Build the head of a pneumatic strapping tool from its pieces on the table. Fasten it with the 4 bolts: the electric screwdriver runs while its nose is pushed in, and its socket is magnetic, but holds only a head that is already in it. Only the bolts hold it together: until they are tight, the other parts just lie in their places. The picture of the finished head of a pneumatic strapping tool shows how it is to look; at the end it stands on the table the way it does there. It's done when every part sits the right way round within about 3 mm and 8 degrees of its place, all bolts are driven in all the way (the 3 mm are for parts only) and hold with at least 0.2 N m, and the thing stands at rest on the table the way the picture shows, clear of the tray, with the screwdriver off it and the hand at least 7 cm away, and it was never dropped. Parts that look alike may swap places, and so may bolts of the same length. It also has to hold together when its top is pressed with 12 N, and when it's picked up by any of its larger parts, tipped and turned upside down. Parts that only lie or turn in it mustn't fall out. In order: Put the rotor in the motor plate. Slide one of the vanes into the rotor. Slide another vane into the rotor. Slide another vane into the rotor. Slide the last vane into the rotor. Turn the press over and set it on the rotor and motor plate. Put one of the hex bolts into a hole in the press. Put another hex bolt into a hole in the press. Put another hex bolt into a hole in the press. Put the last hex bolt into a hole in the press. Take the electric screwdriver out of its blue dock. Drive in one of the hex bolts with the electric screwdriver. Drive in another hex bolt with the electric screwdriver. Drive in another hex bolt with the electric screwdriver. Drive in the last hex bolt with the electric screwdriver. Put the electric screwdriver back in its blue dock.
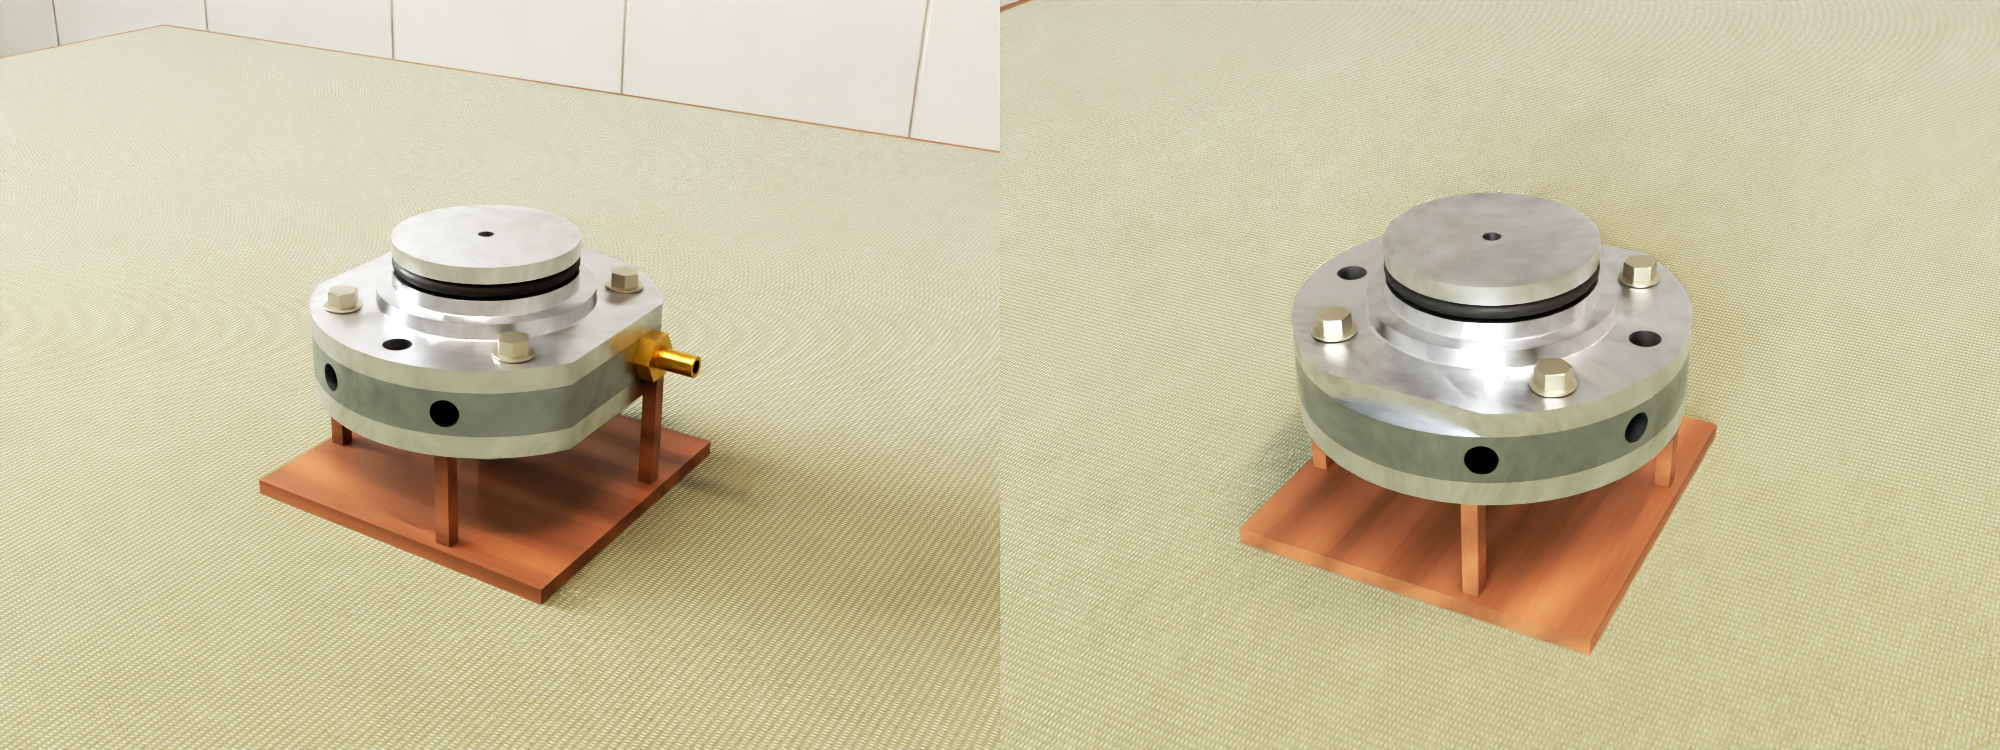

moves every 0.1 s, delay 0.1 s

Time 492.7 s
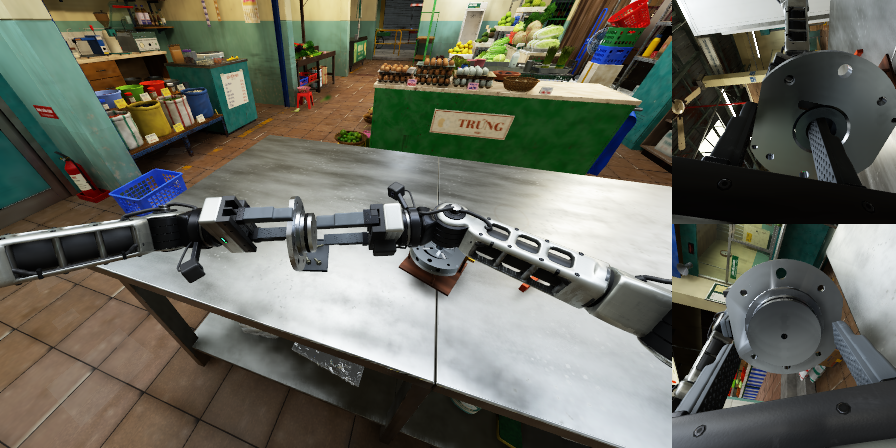C540 R493573329400508501507586550086e602568281 L485566327600493499507594534049e386546275 E500540

R490501500
R491501500
R494500500
R496500499
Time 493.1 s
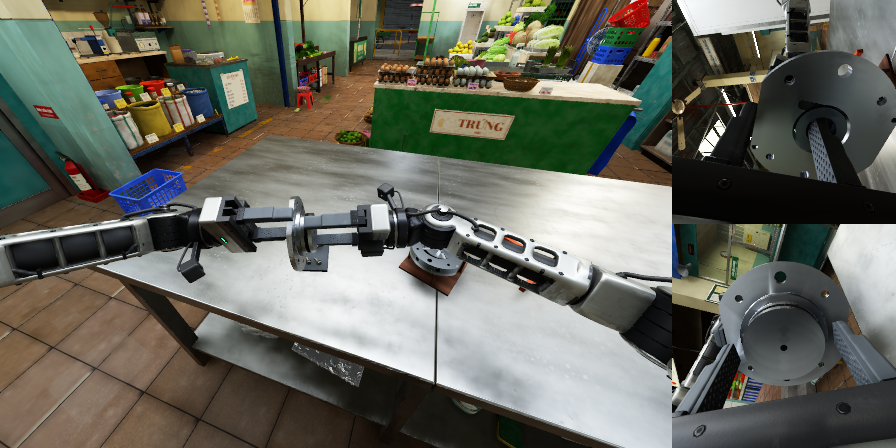C540 R489573330400508501507586550086e599569283 L485566327600493499507594534049e386546275 E500540

hold
hold
R500500500500500500460
R500500500500500500460
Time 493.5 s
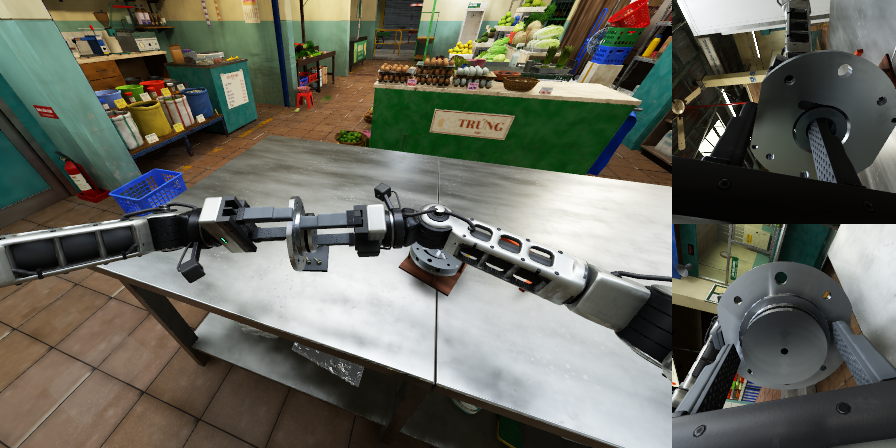C540 R488573329400508501507586550086e598569283 L485566327600493499507594534049e386546275 E500540

R500500500500500500460
R500500499500500500490
R500500499500500500490
R500500500500500500490
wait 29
L500498499500500499514
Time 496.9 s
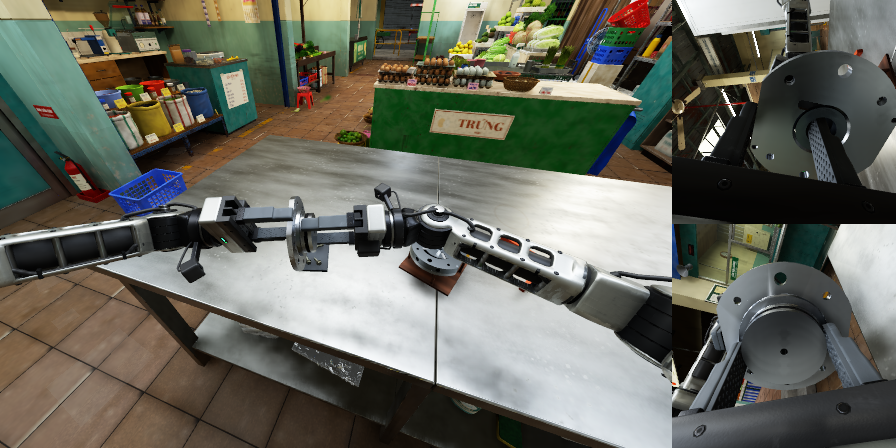C540 R488573330400508501507586550069e598569283 L485566327600493499507594534049e386546275 E500540

L500498499500500499506
hold
R500498499 L500500500
R501498499 L499500500
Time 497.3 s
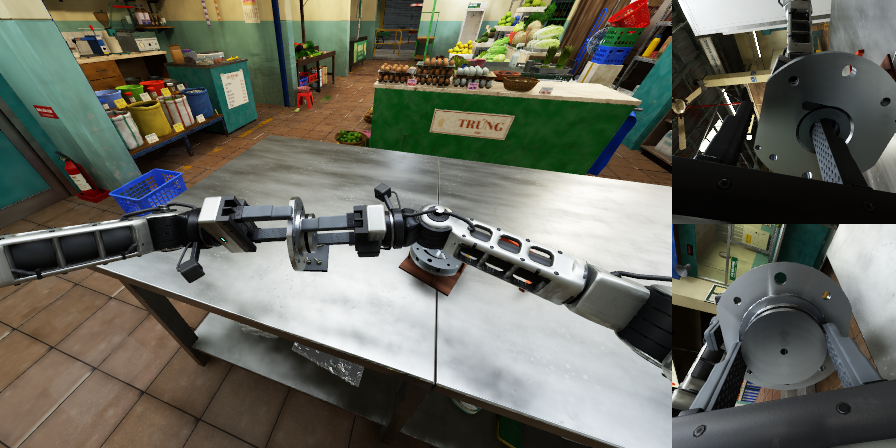C540 R488574330400508501508587550069e598569283 L485565327600492499508594534055e386546275 E500540

R503498500 L497500500
R507497500 L493501500
R513497500 L487502500501499500500
R520498502502500498500 L482506503503499503500
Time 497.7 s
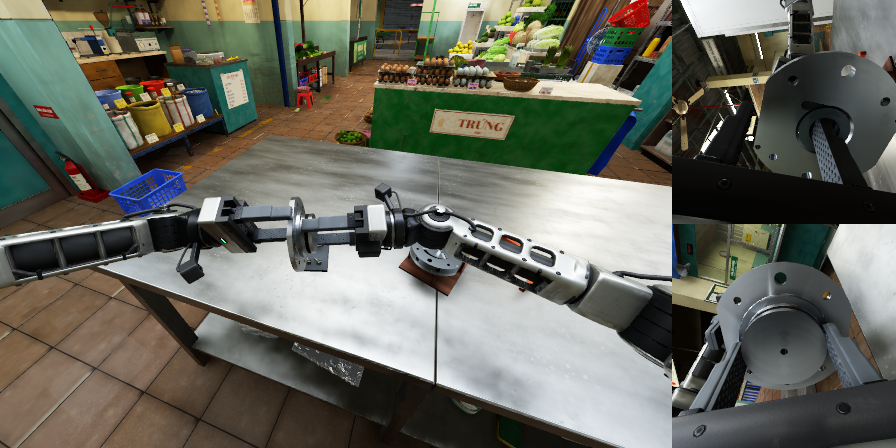C540 R488573329400508501508587549069e599568283 L485565326600491498509594534055e386546275 E500540

R521499504506499496500 L485509504507500506500
R518500508512497493500 L492512506513500509503
R518503512518496488500 L497517510520501513500
R519504513522495485500 L501520513524502516494
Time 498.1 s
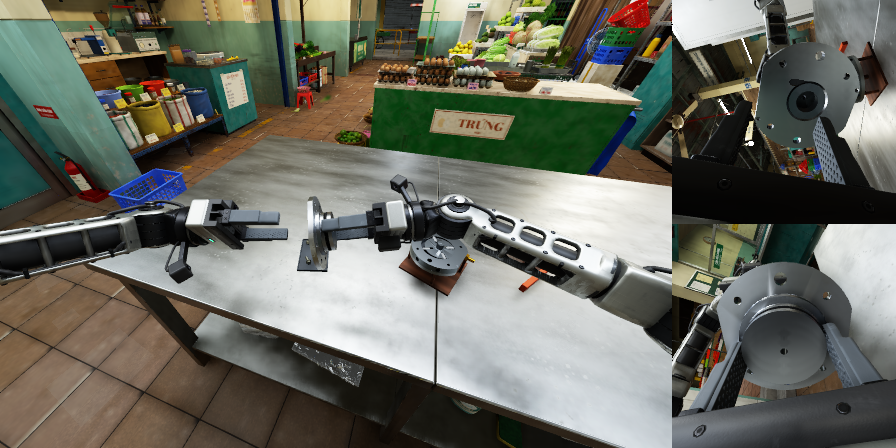C540 R497574332402518500514578560069e603565282 L479569329600502499499588548058e385545273 E500540

R521505515524493483500 L504522514527504518500
R521505516525490482500 L505523514528506519500
R520504516525489481500 L505522514527507519500
R520505515523487481500 L505522513526509519500e513486517
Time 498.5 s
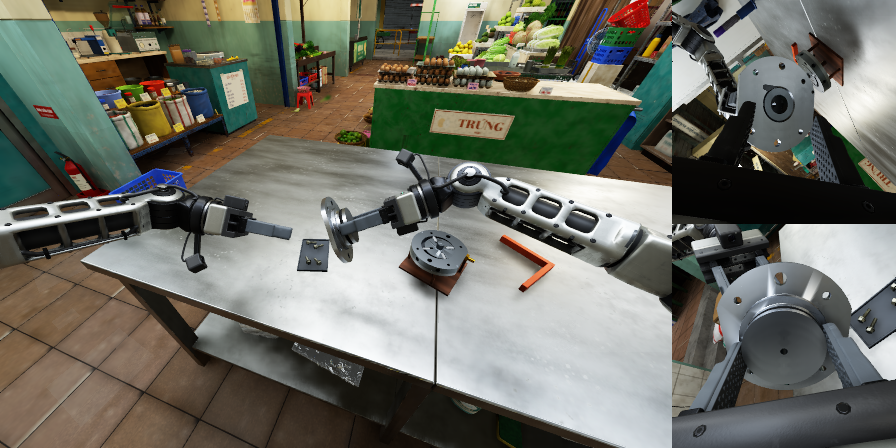C540 R506577338410544499522546586069e604556285 L480579335596529498484560579052e388543278 E500540

R521504515522485482500 L503521514526512519500
R522505515521484482500 L502521514525514519497
R522505515520483482500 L502522514524515519500
R521504515519481482500 L502521513523516519500
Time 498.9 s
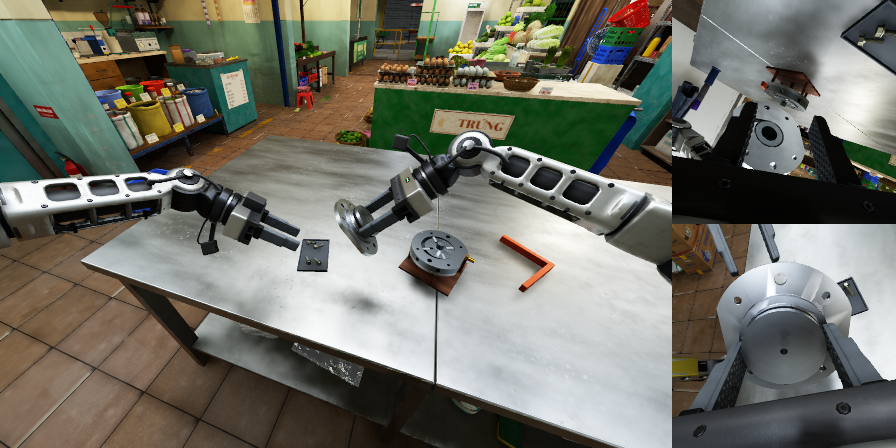C540 R515580345427568499508510599069e602549289 L482589341583555497489521597049e394538285 E500540

R521504516517479482500 L502520514522518519500
R522503516515478482500 L502520514520520519500
R523503516514478481500 L502520514518521519500
R523503515513477481500 L501520514517522519497
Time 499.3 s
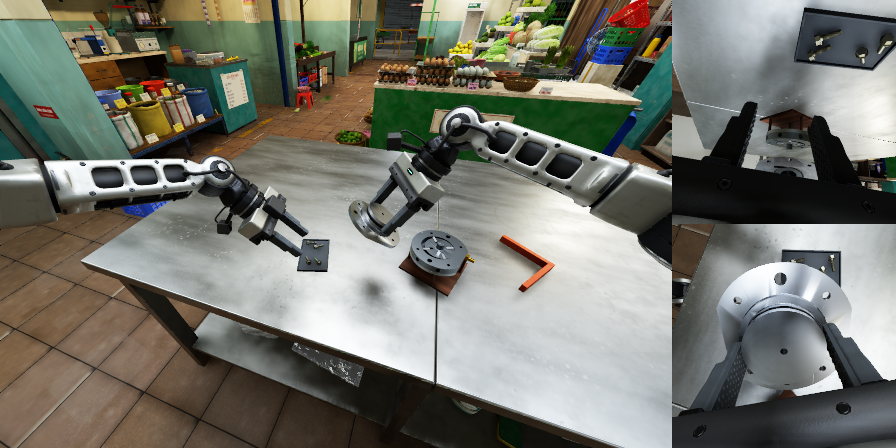C540 R525583352449586498475487596069e597543294 L483598347564577497516490598049e403534293 E500540

R522504515511475481500 L501519515515524519500e533491517
R520505514509474482500 L501519514513525519500
R518506511507474482500 L501519513512525520500
R515508507505475482500 L499519511510526520500
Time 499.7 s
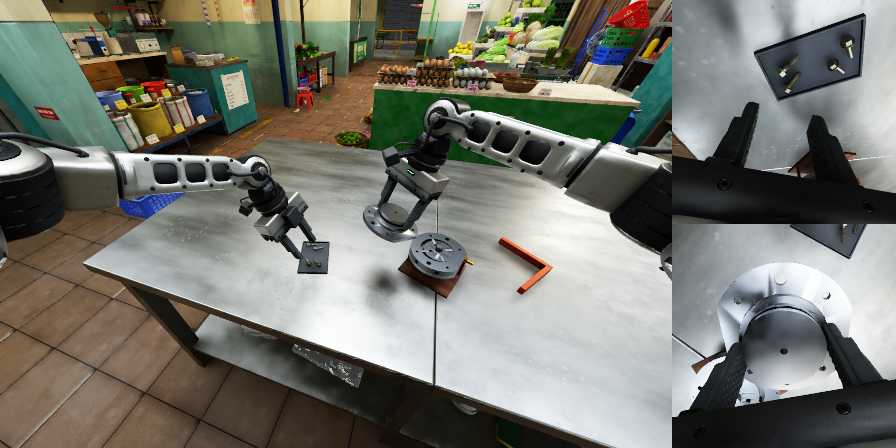C540 R534587358476597499438486577069e589538299 L483608353538592497554480582046e418533301 E500540

R509507504503478484500 L498516509508527519500
R505506501502483488500 L497515505506526518503
R502503500501489492500 L497512502504523516500
R502501500500494496500 L497508501503518512496
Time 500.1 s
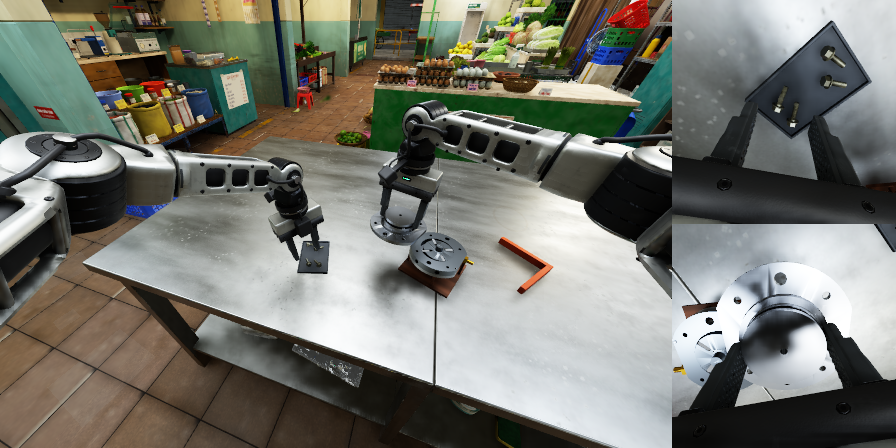C540 R538591360498600499416498554069e582536302 L482615356511599498585492552049e432534305 E500540

L498504500501511508500
L499502500500506504500
hold
hold
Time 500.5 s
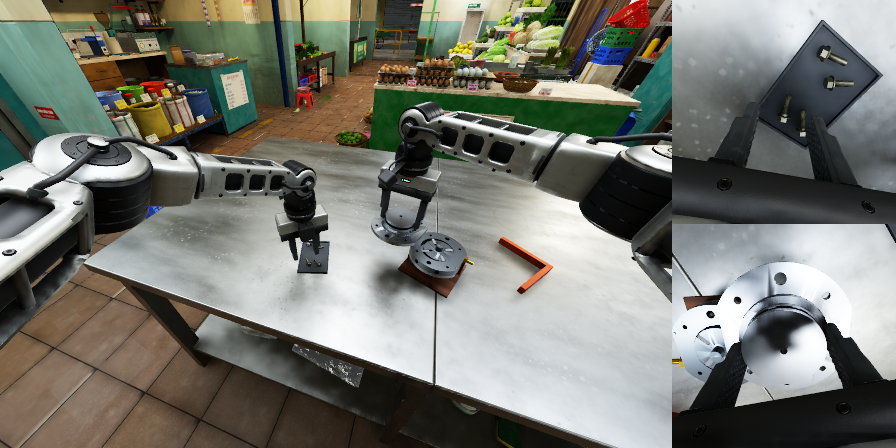C540 R538591360500600499414500552069e581536302 L482617357500600499593500538044e439535306 E500540

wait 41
R501498499
R505499499
R511500498
R521501495
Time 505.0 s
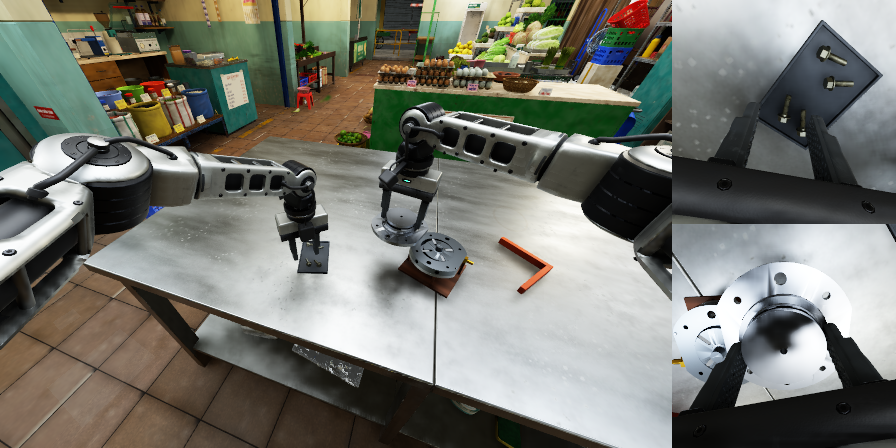C540 R539591360500600499414500552069e582536302 L482617357500600499592500538044e439535306 E500540

R530503494
R536504494500501500500
R536505493
R531507492
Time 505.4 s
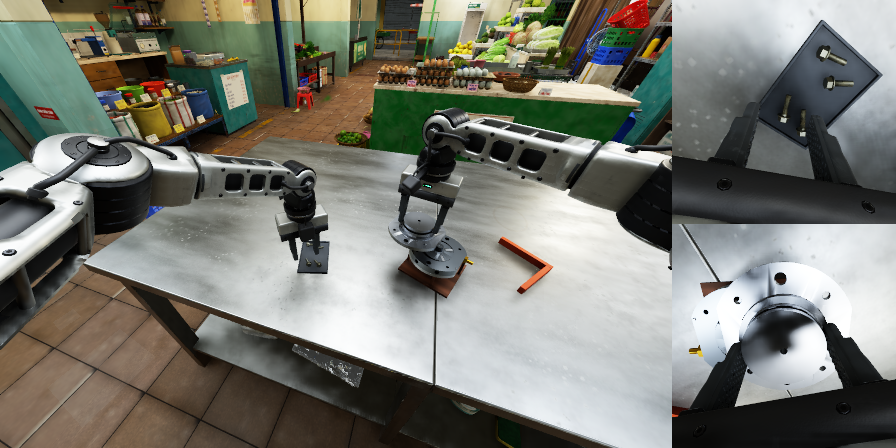C540 R551593358500600499415500552069e591537298 L482617357500600499592500538044e439535306 E500540

R525510492
R517512493 L499500500
R510513494
R505511496
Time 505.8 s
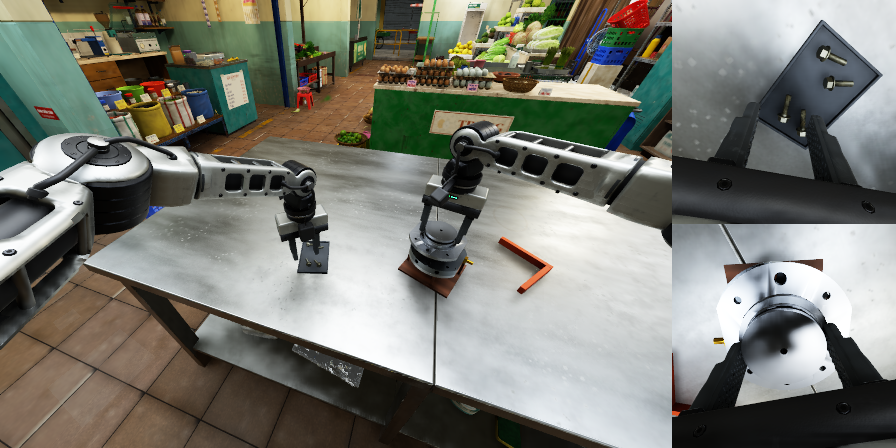C540 R562598354500600499415500552069e599539293 L482617357500600499592500538044e439535306 E500540

R503508498
R501505499
R500502500
hold
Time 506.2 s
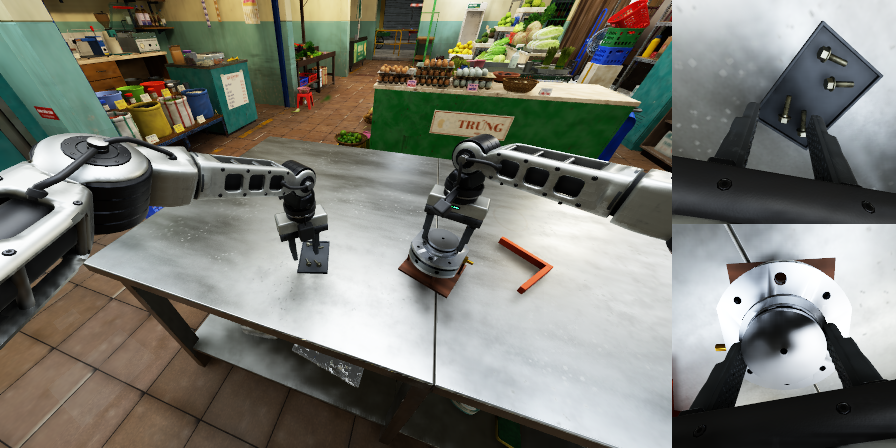C540 R564603353500600499415500552069e600541292 L481617357500600499592500538044e438535306 E500540

hold
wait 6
R500499499
R500500499
R500501500
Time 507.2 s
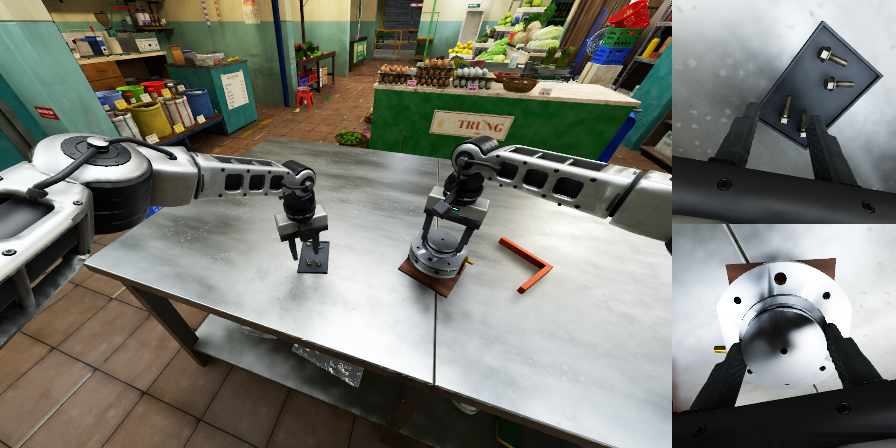C540 R563604353500600499415500552069e600541292 L481617357500600499592500538044e439535306 E500540

R500502500
R500502500
hold
R500502500
hold
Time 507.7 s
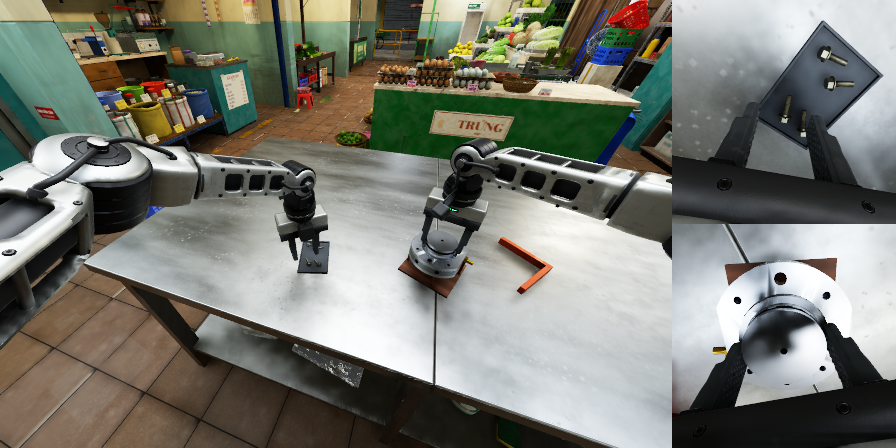C540 R564604354500600499415500552069e600541292 L481617357500600499592500538044e439535306 E500540

hold
hold
hold
hold
hold
hold
hold
R500503500
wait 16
R500503500500500500519
hold
hold
hold
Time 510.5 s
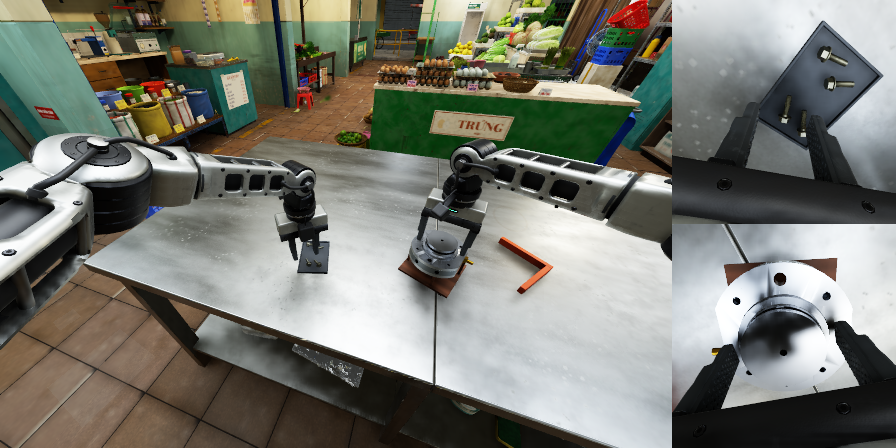C540 R563605354500600499415501552088e600542292 L481617357500600499592500538044e439535306 E500540

R501497500
R501493500
R500488500
R500483500
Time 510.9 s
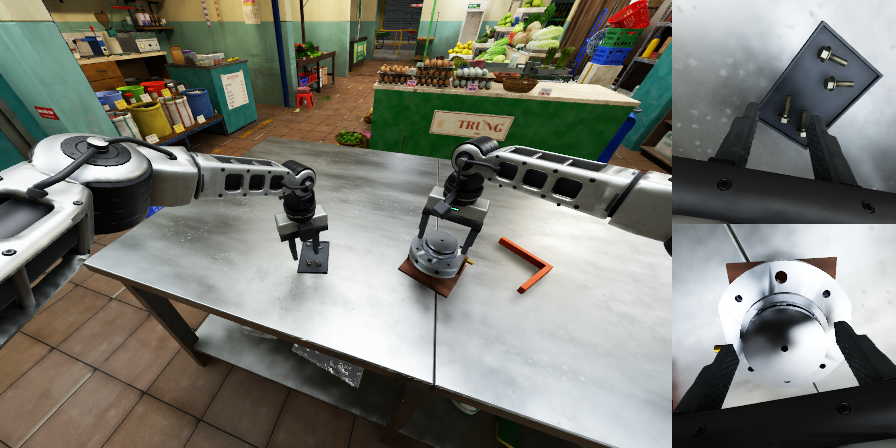C540 R564603354500600499415500552088e600541292 L481617357500600499592500538044e439535306 E500540

R500482500
R500487500
R500493500
R500497500
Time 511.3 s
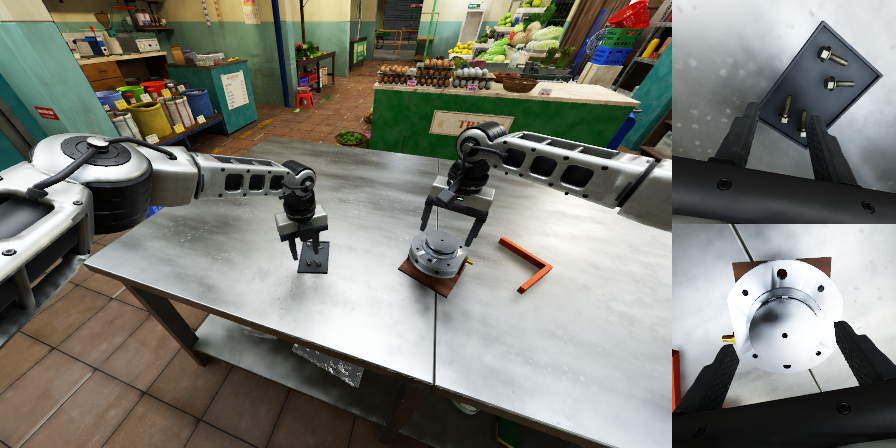C540 R564597354500600499415500552088e601538292 L481617357500600499592500538044e439535306 E500540

R500499500
hold
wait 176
L500500500501500501493
L500502500
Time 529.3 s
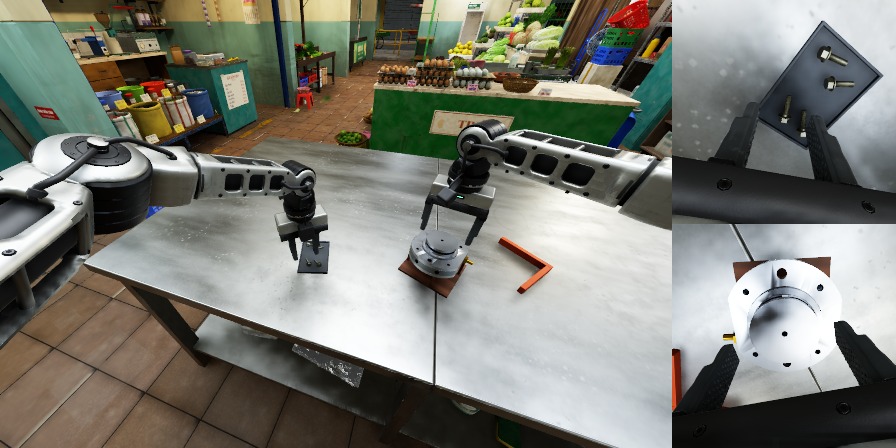C540 R564596354500600499415500552088e601538292 L481617357500600499592500538044e439535306 E500540

L501503501500500500482
L501505501
L501505501500499500489
L501505501501499500500
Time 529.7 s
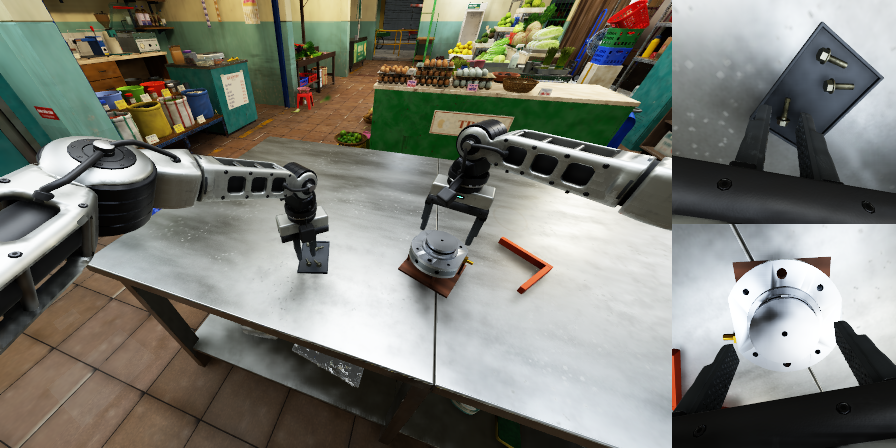C540 R564596354500600499415500552088e601538292 L482619357500600499592501538014e439536306 E500540

L500505501
L500506500
L500505500
L500505500
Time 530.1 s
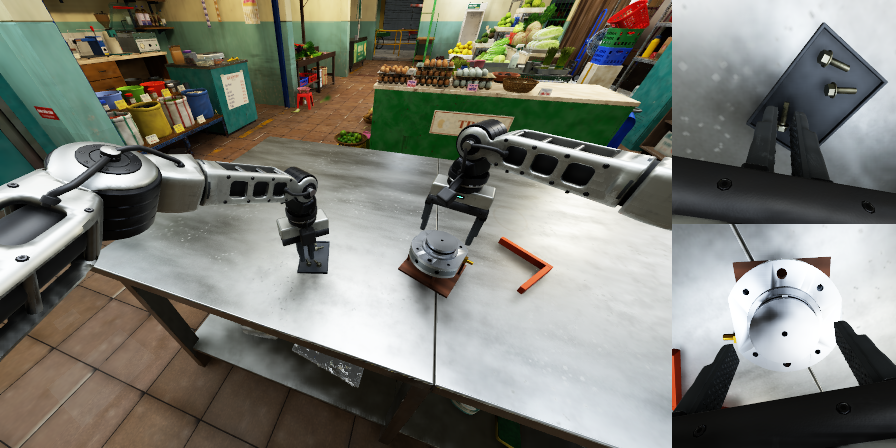C540 R564596354500600499415500552088e601538292 L482621357500600500592500539014e440537306 E500540

L500505501500500500503
L500505500
L501505500500500500497
L500504500
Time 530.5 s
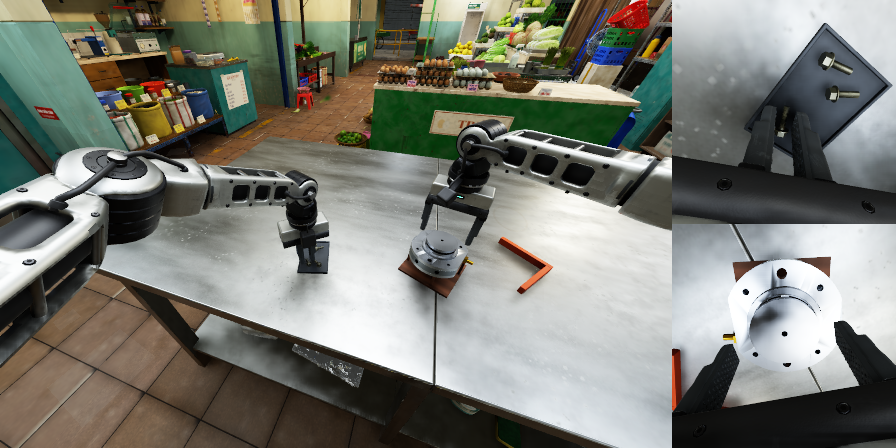C540 R564596354500600499415500552088e601538292 L482623357500600500592500539017e441539306 E500540

L500502500
hold
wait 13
L500501500500500500489
hold
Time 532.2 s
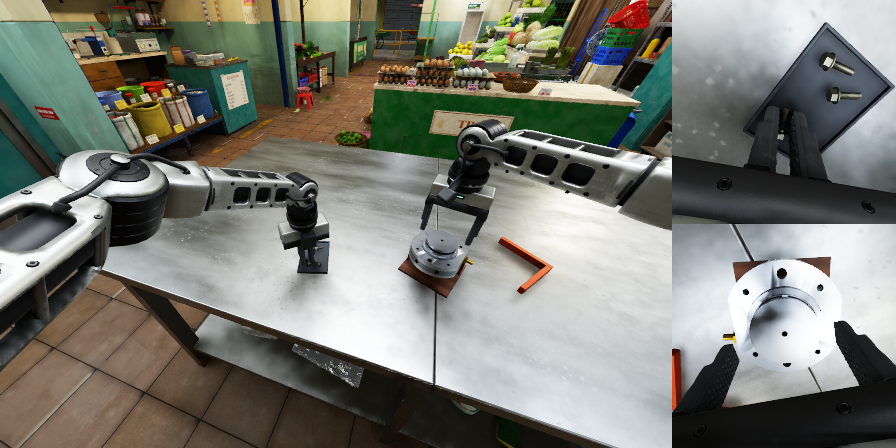C540 R564596354500600499415500552088e601538292 L482624357500600500592500539012e441539306 E500540

hold
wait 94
L500500500
L500498500
L500494500
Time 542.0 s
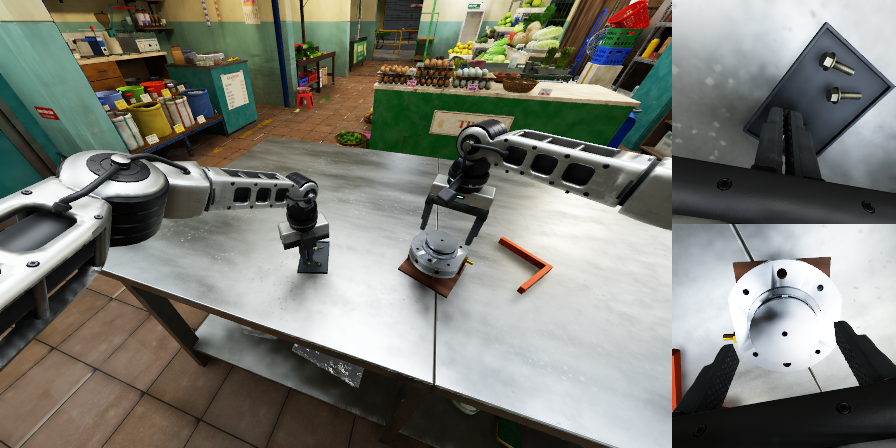C540 R564596354500600499415500552088e601538292 L482624357500600500592500539005e441539306 E500540

L502487500500497498500
L506482498500493496500
L513478495500487491500
L520476493500481487500
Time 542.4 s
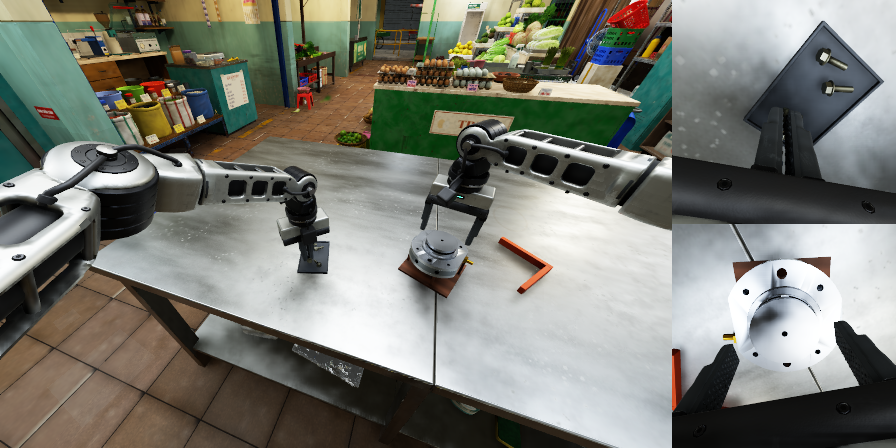C540 R564596354500600499415500552088e601538292 L483619357502600500590498543005e439536306 E500540

L525476492499476483500
R500500500500500500494 L528478492497472481500
R495498500500501501500 L530478493495471480500
R487495499500503503485 L530477492494472479500e484493496
